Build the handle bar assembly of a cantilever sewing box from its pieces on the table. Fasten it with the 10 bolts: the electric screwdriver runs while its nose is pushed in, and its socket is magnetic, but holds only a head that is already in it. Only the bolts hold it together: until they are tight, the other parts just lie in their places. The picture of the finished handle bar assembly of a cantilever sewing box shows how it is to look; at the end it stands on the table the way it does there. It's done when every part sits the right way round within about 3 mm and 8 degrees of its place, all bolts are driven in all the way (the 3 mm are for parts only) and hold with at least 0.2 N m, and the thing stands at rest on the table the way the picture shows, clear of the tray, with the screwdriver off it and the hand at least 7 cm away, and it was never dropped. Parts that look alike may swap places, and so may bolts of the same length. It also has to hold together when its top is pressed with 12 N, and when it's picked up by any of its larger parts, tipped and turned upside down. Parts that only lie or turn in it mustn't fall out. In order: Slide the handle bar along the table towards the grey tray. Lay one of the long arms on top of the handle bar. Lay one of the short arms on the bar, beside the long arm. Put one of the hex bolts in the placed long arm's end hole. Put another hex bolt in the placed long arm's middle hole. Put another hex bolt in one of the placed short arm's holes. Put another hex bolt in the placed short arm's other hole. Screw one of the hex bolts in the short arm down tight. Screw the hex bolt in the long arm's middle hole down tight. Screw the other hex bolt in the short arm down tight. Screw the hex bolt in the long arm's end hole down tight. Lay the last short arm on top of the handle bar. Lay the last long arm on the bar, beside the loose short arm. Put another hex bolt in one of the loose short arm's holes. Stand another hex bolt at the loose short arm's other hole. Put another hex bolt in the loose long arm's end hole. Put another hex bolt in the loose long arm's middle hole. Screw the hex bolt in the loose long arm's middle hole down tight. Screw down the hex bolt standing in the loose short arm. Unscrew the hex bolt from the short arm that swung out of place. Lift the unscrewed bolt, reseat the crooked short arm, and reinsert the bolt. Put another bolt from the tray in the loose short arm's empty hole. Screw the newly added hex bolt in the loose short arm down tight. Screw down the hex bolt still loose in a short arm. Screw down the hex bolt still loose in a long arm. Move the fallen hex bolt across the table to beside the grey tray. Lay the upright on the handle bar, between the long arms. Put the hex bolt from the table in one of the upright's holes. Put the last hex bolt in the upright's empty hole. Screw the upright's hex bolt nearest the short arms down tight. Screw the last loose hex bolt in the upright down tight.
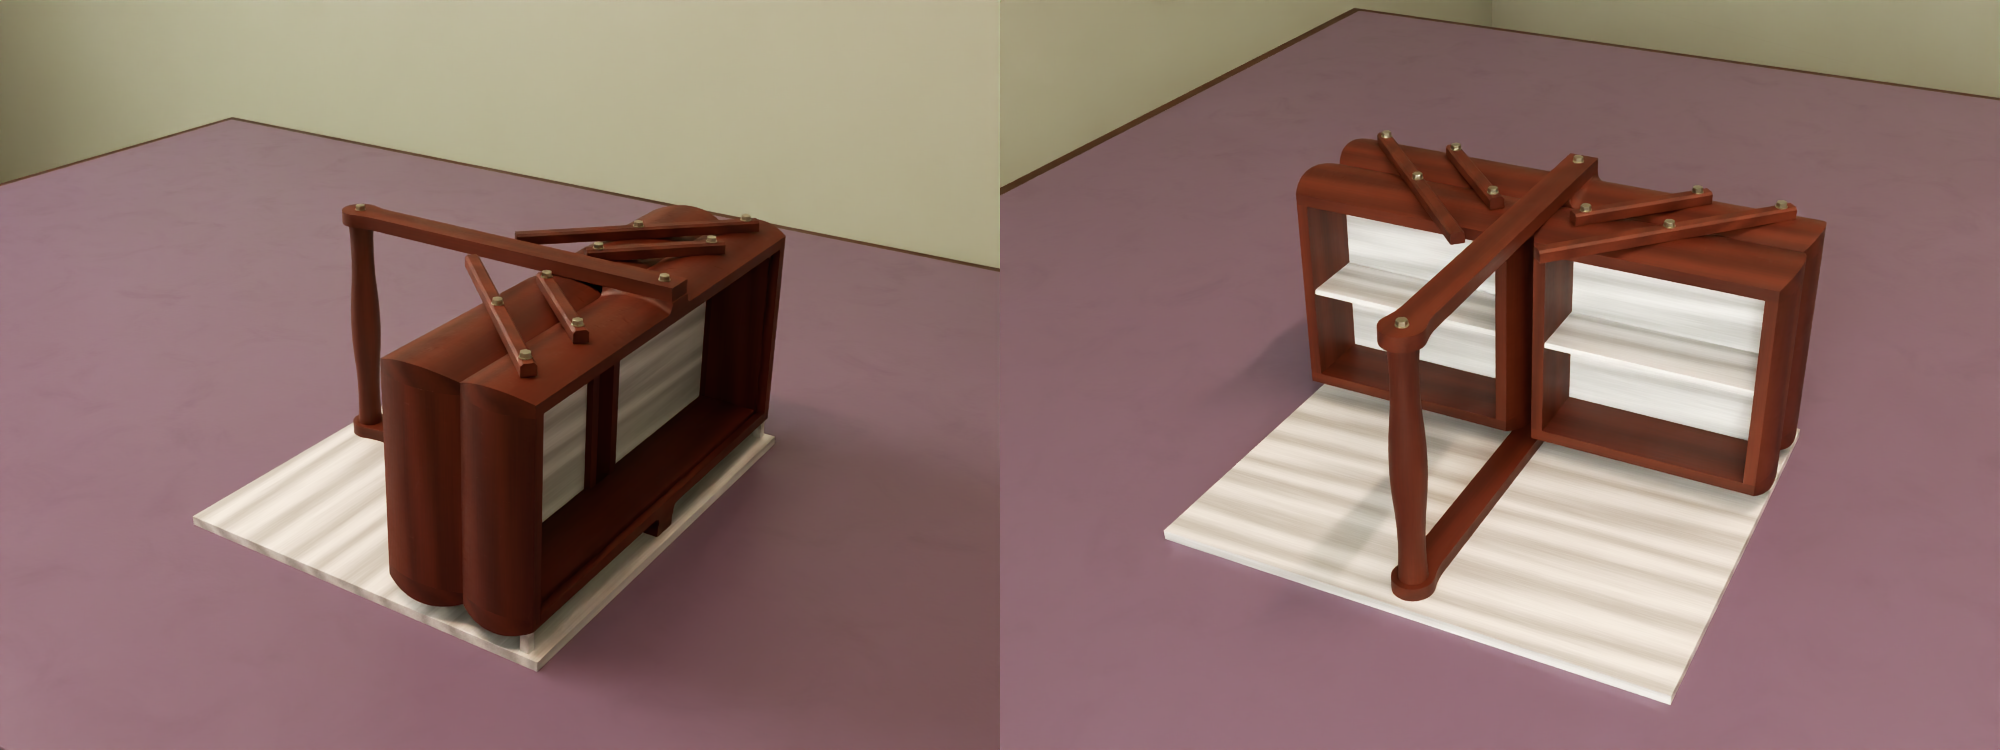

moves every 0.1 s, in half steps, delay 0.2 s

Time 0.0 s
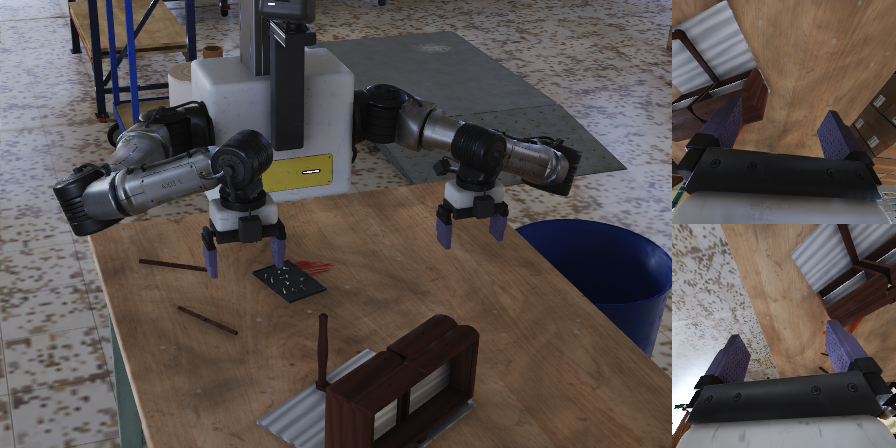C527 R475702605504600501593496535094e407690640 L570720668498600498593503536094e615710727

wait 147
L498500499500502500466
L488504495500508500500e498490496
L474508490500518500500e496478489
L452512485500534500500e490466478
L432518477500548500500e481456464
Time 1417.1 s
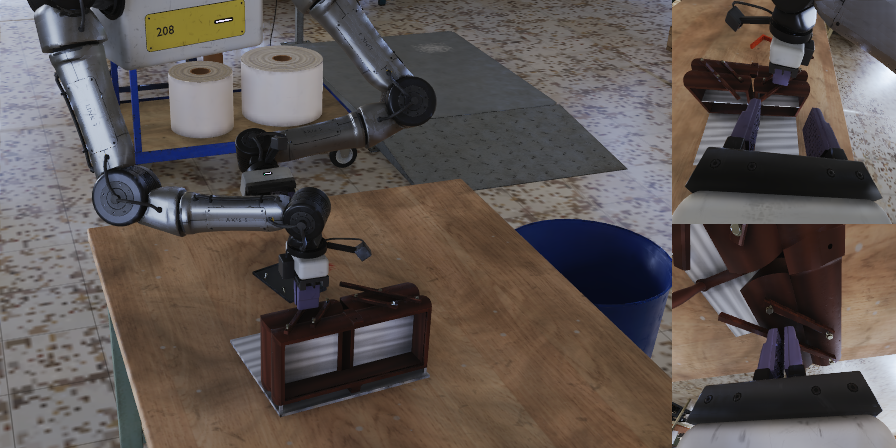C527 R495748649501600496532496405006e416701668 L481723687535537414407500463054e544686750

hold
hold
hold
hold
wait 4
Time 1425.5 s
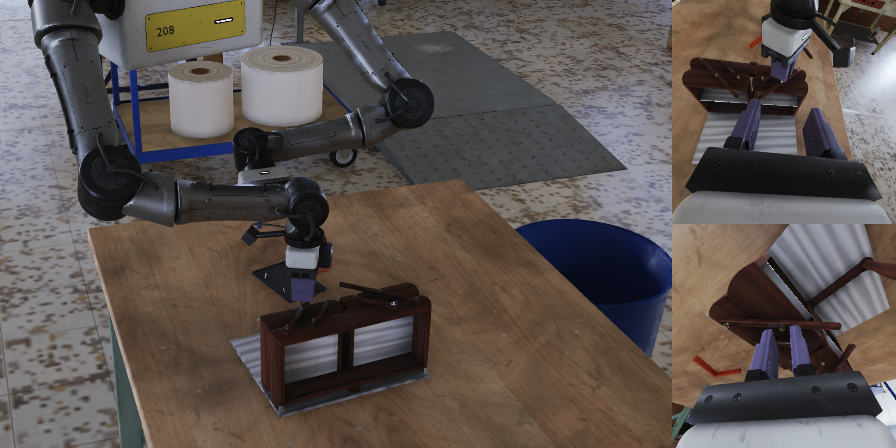C527 R495743652500600504489496599018e416679636 L480722687535537414407500463054e542687750

R498502499502394501500
R498502499500394500500
R498502499500394500500
R498502499500394500500e513468482
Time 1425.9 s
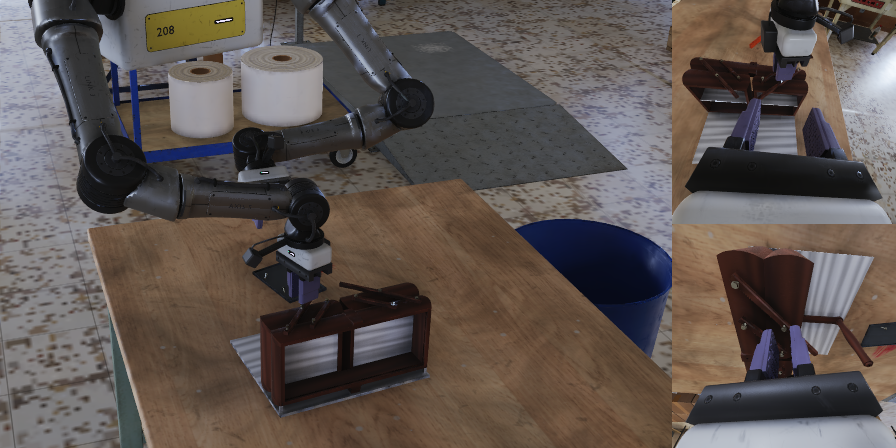C527 R493743652497600502415496553018e418674632 L480723687535537414407500463054e542687750

R500500500500394500500
R500500500500394500500
R497502500502400501500
R497502500500412500500
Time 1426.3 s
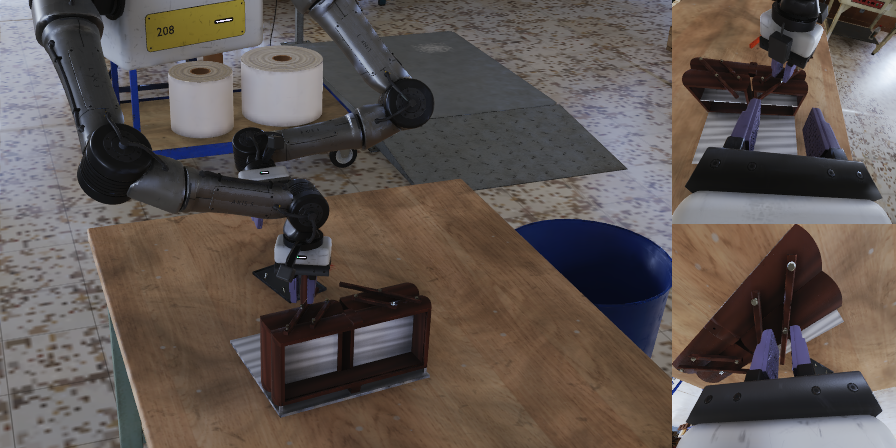C527 R492744651496600499403496477018e420667629 L480723687535537414407500463054e542687750

R498500499500426500500
R500500500500444500500
R500500500500464500500
R500500500500478500500
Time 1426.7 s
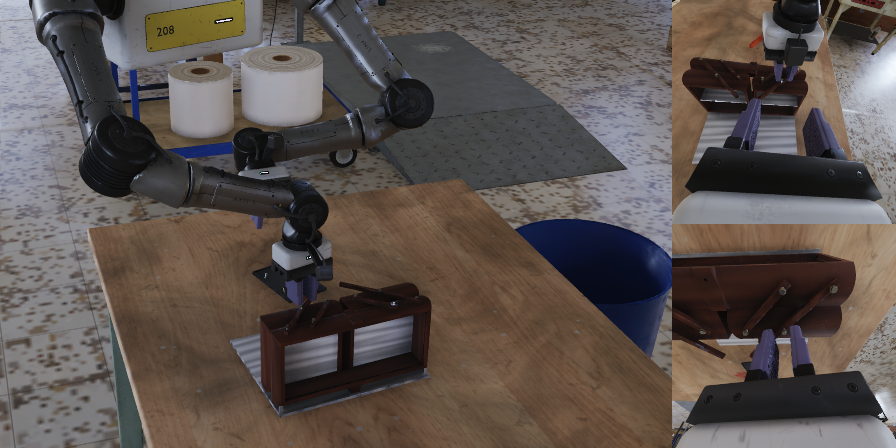C527 R492744650497600497426496433018e422664628 L480723687535537414407500463054e542687750

hold
hold
hold
hold
